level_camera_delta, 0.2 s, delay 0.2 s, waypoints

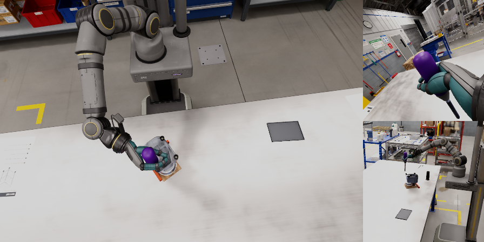R -74 565 176, 95 26 15, 14 5 -99, 0, tips 12 38 104, 17 51 104, 3 43 104. Base. Camera 870, -4 89 46, 100 4 0

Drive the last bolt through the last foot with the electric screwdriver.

R494508510499500500501t500508497i500497500m500499499 B500500500
